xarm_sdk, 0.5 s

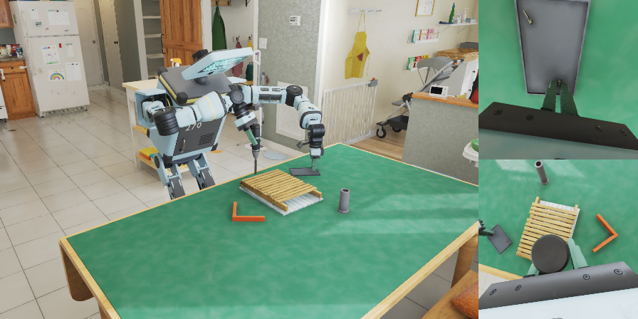R 546 2 267, 46 22 -86, 43 -91 -1, 36. L 525 426 17, 0 0 -100, -71 70 0, 10. Base. Camera 1716 -1017 804, -73 57 -37, 62 78 0
right.set_servo_cartesian([546.4, 2.1, 267.5, -179.7, -31.0, 25.0])
right.set_gripper_position(282)
left.set_servo_cartesian([525.1, 425.9, 17.2, 179.9, 0.2, -134.4])
left.set_gripper_position(73)
base.move(0.0, 0.0, 0.0)

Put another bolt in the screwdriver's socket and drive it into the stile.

right.set_servo_cartesian([545.9, 2.0, 268.8, -179.7, -31.1, 25.0])
right.set_gripper_position(204)
left.set_servo_cartesian([525.1, 425.9, 15.2, 179.9, 0.2, -134.5])
left.set_gripper_position(3)
base.move(0.2, 0.0, 0.0)
